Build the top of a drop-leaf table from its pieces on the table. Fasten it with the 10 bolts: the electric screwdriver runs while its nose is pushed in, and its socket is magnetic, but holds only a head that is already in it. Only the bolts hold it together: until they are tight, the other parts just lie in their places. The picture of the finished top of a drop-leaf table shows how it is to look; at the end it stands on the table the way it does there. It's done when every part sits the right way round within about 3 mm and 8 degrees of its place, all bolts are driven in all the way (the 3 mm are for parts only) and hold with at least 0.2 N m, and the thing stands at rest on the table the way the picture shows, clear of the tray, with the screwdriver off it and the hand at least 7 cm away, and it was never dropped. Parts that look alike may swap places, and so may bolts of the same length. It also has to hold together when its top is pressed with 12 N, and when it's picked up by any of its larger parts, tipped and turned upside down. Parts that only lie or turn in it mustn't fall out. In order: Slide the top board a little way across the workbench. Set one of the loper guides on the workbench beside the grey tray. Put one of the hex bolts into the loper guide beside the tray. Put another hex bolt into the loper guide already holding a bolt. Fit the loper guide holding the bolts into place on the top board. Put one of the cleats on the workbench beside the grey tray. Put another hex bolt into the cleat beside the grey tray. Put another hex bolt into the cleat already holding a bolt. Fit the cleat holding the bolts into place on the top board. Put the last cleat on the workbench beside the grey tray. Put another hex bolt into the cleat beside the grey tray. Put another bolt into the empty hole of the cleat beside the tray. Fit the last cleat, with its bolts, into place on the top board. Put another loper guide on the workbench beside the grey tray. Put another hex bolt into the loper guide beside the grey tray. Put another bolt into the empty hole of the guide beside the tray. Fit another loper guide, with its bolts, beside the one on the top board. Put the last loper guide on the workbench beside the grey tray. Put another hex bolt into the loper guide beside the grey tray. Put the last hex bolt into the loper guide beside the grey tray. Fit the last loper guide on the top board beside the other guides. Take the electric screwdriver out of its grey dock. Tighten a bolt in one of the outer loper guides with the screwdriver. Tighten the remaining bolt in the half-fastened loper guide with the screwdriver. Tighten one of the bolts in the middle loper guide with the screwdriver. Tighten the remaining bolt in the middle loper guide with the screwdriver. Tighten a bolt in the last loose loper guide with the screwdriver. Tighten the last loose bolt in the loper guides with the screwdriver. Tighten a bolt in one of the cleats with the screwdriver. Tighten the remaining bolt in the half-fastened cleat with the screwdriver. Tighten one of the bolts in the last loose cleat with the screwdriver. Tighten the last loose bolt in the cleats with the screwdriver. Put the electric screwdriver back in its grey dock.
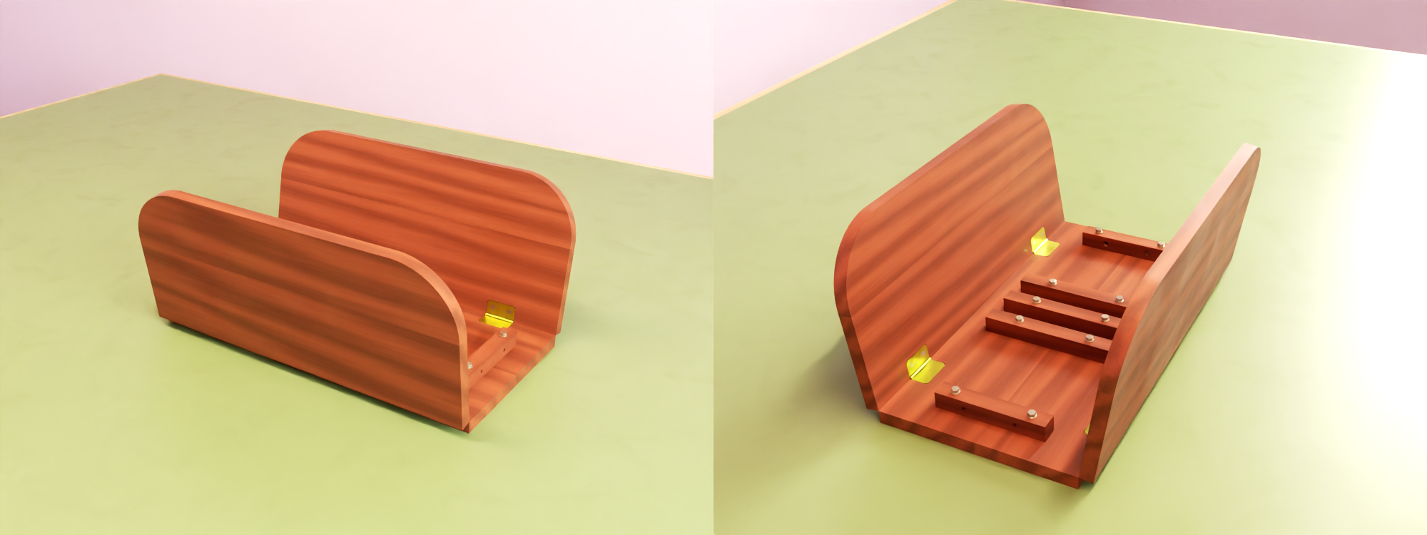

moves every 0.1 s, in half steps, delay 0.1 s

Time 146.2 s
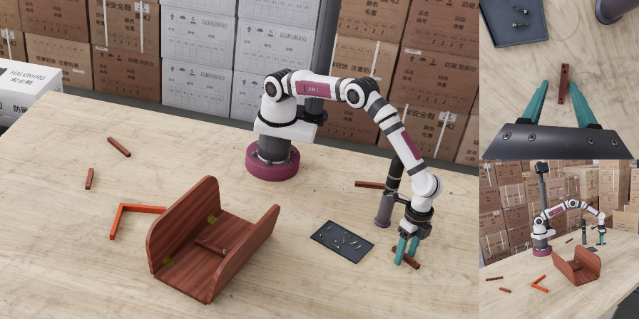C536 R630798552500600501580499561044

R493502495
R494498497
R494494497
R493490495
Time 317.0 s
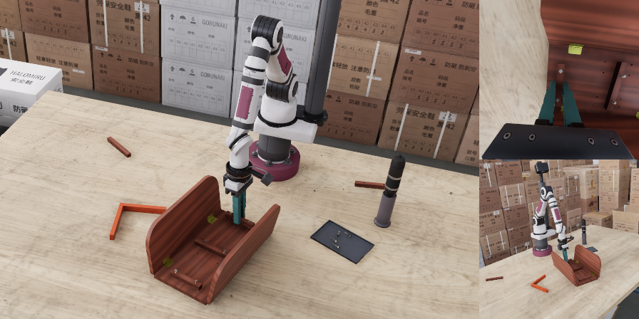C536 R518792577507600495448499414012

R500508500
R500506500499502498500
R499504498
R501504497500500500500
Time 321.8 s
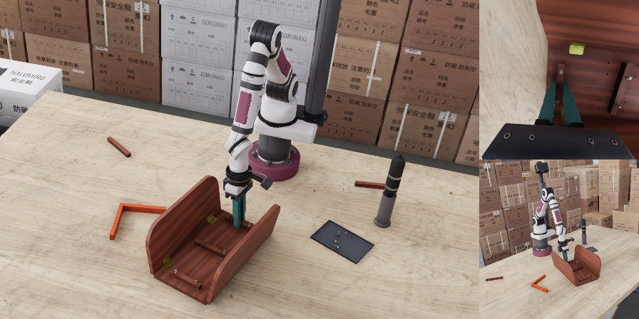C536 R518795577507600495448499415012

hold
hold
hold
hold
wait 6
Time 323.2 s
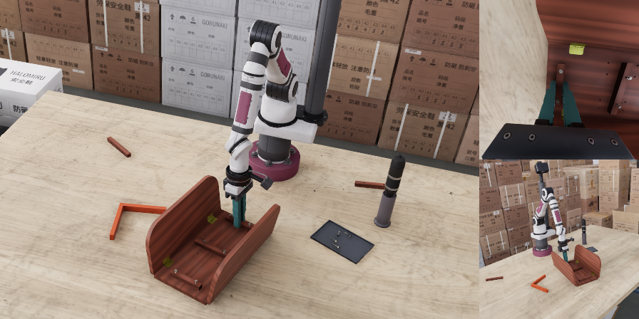C536 R518795577507600495448499415012

hold
hold
hold
hold
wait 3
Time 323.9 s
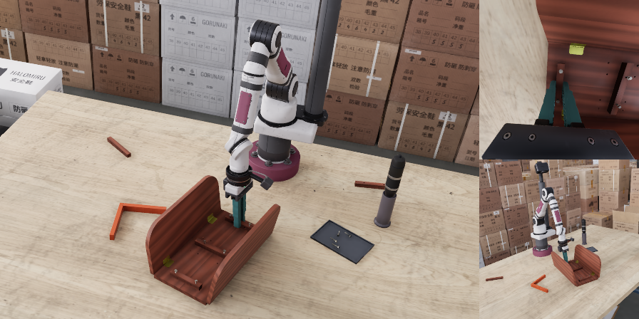C536 R518795577507600495448499415012

hold
hold
hold
hold
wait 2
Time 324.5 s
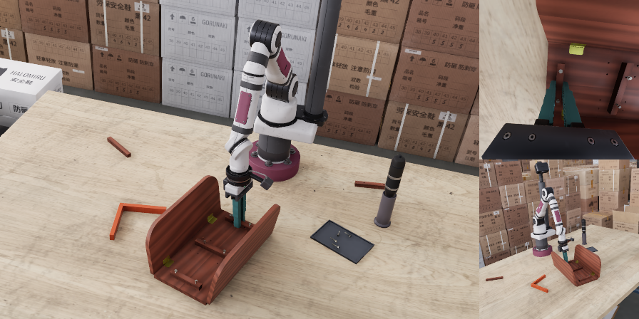C536 R518795577507600495448499415012

hold
hold
hold
hold
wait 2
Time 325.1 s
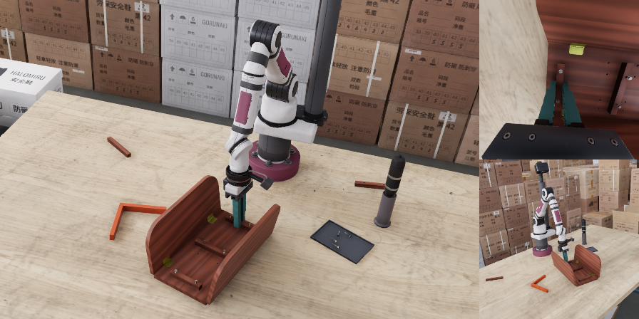C536 R518795577507600495448499415012

hold
hold
hold
hold
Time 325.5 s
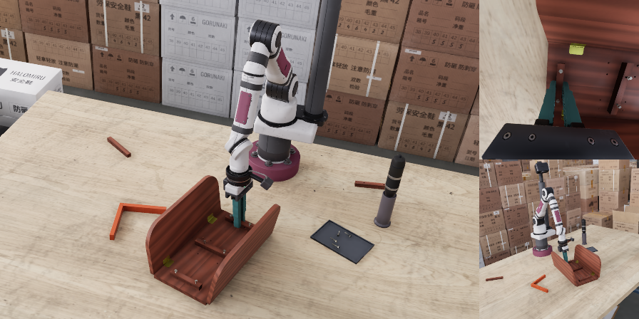C536 R518795577507600495448499415012

hold
hold
hold
hold
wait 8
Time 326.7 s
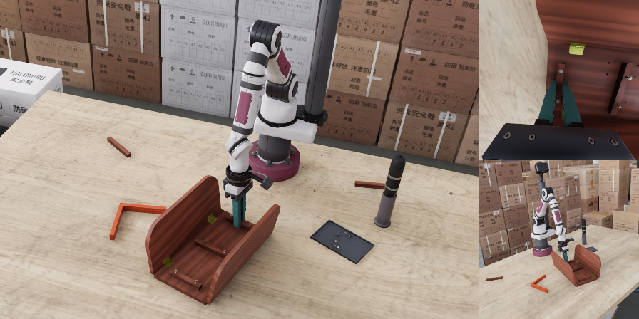C536 R518795577507600495448499415012

hold
hold
hold
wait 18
R500504500
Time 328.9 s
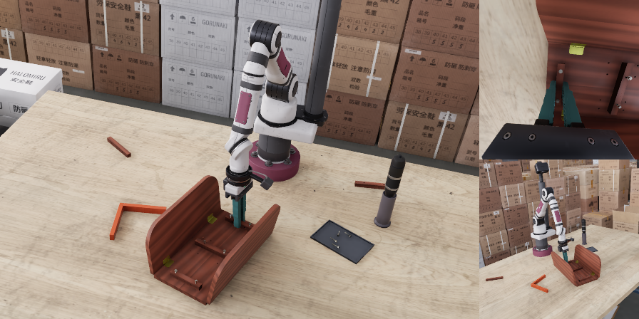C536 R518795577507600495448499415012

hold
hold
hold
hold
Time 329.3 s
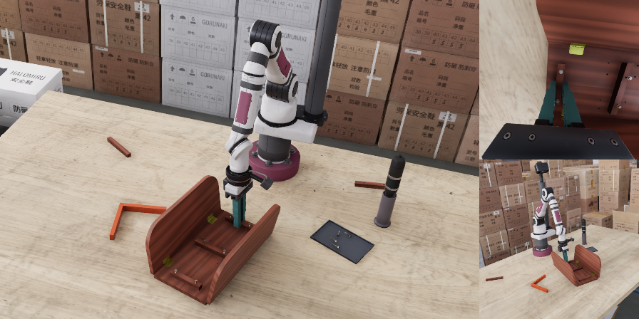C536 R518795577507600495448499415012

hold
hold
hold
hold
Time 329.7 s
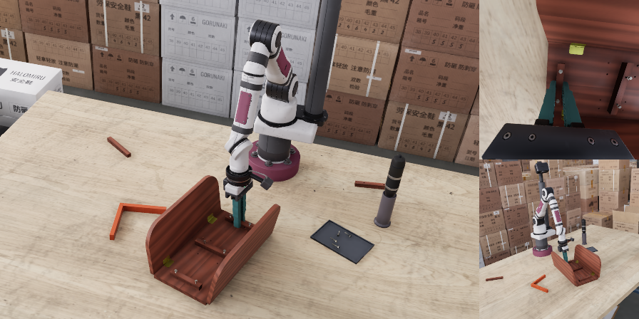C536 R518795577507600495448499415012

hold
hold
hold
hold
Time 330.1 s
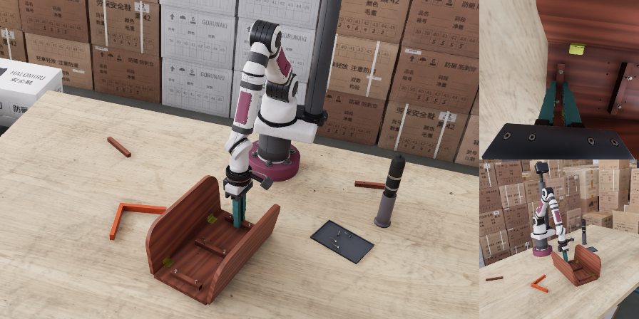C536 R518795577507600495448499415012

hold
hold
hold
hold
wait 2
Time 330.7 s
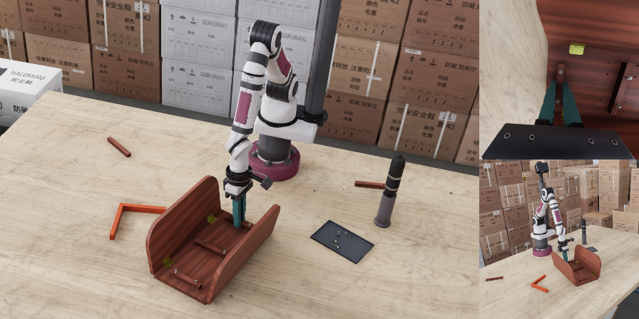C536 R518795577507600495448499415012

hold
hold
hold
hold
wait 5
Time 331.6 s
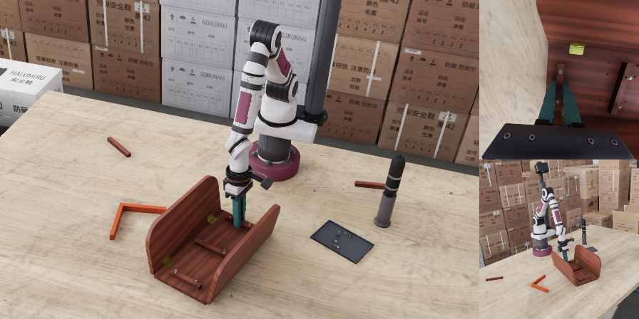C536 R518795577507600495448499415012

hold
hold
hold
hold
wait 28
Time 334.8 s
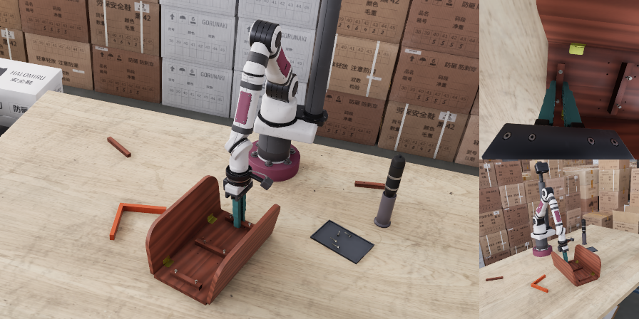C536 R518795577507600495448499415012

hold
hold
hold
hold
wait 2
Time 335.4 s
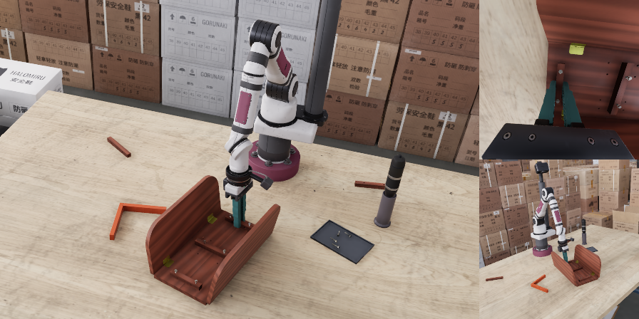C536 R518795577507600495448499415012

hold
hold
hold
hold
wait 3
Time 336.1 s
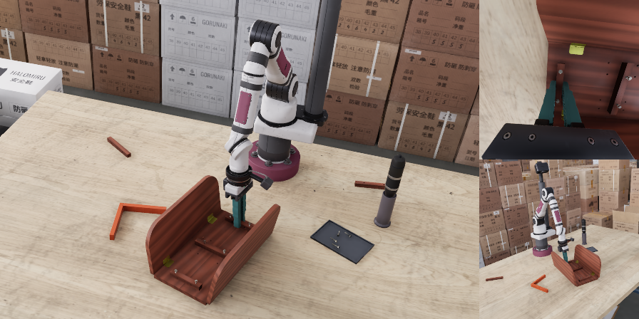C536 R518795577508600495448499415012

hold
hold
hold
hold
hold
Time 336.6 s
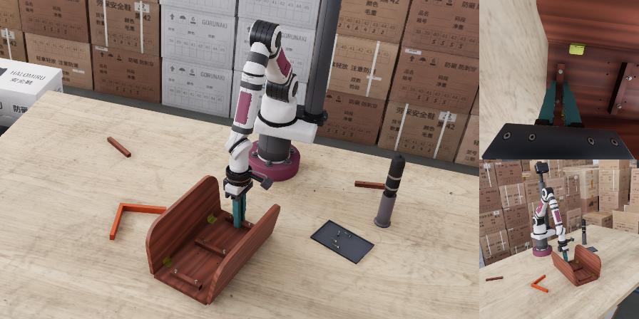C536 R518795577508600495448499415012

hold
hold
hold
hold
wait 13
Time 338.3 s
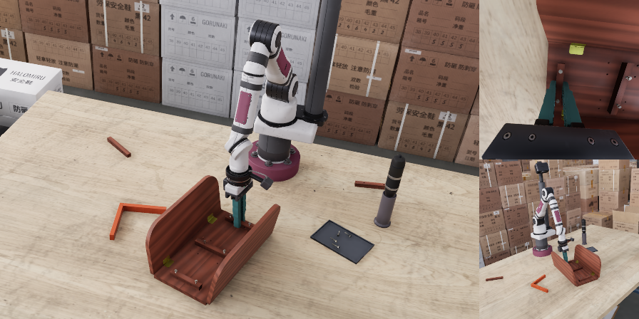C536 R518795577508600495448499415012

hold
hold
hold
hold
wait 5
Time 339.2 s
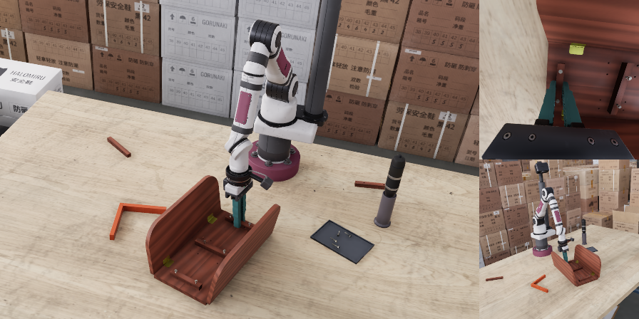C536 R518795577508600495448499415012

hold
hold
hold
hold
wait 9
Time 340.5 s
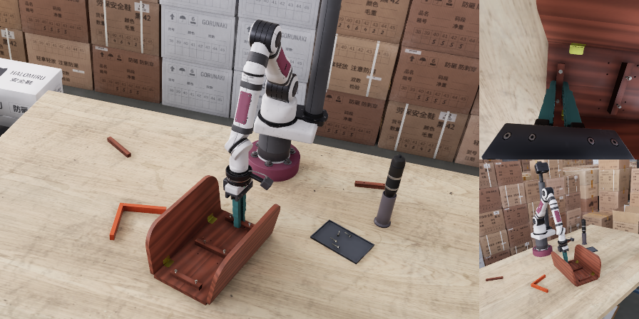C536 R518795577508600495448499415012

hold
hold
hold
hold
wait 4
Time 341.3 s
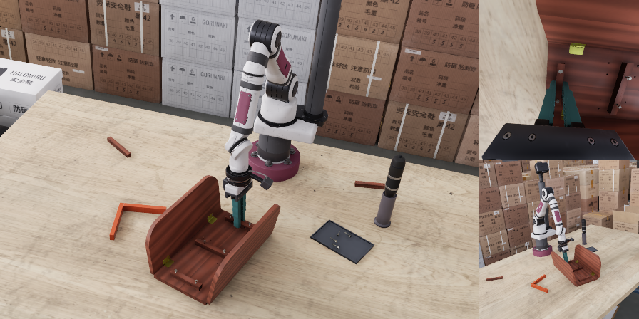C536 R518795577508600494448499415012

hold
hold
hold
hold
hold
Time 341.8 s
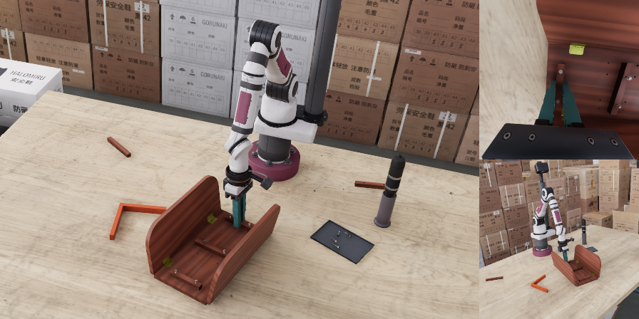C536 R518795577508600494448499415012

hold
hold
hold
hold
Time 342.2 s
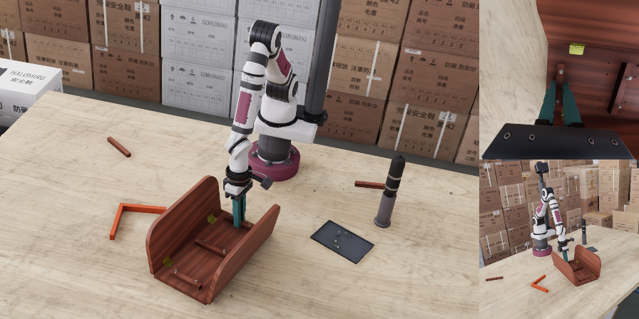C536 R518795576508600494448499415012

hold
hold
hold
hold
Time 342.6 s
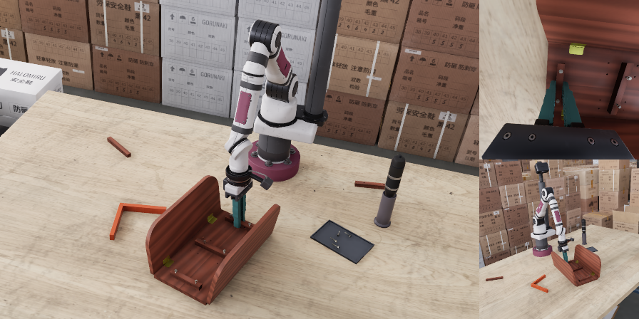C536 R518795576508600494448499415012

hold
hold
hold
hold
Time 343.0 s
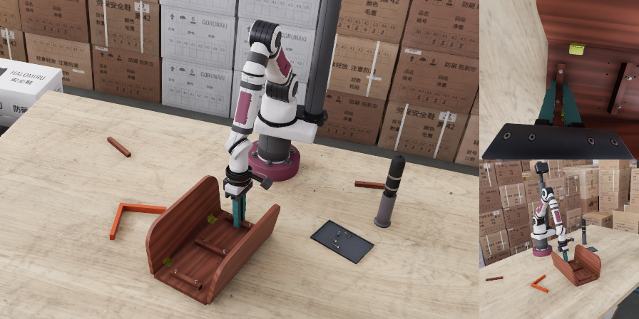C536 R518795576508600494448499415012

hold
hold
hold
hold
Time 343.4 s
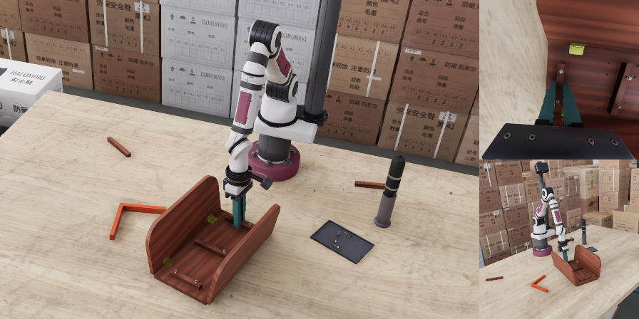C536 R518795576508600494448499415012

hold
hold
hold
hold
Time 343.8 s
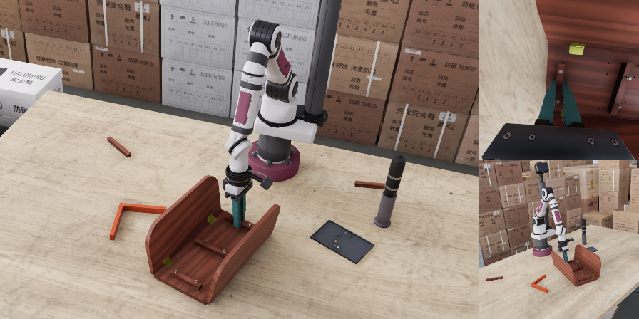C536 R518795576508600494448499415012

hold
hold
hold
hold
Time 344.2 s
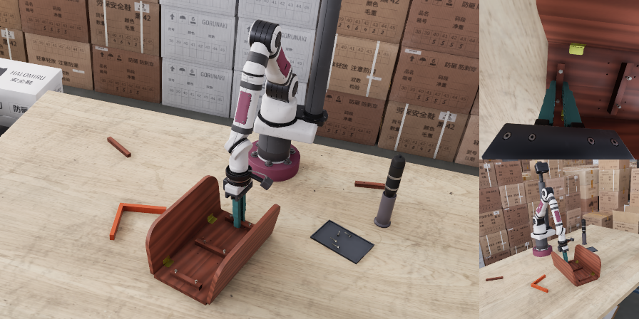C536 R518795576508600494448499415012

hold
hold
hold
hold
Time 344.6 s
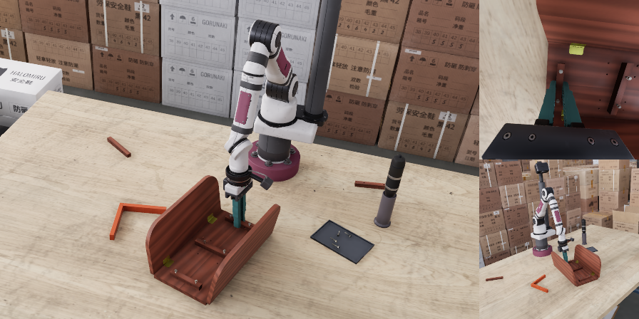C536 R518795576508600494448499415012

hold
hold
hold
hold
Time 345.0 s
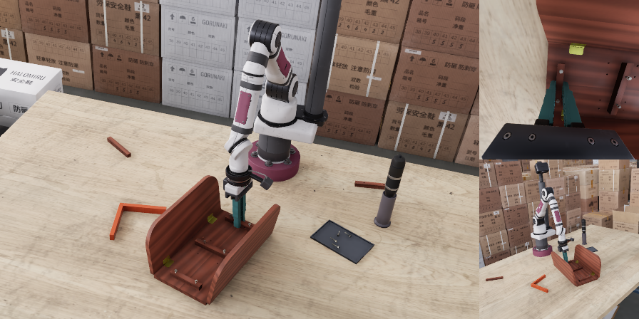C536 R518795576508600494448499415012

hold
hold
R500504500500500500515
R500504500500500500507
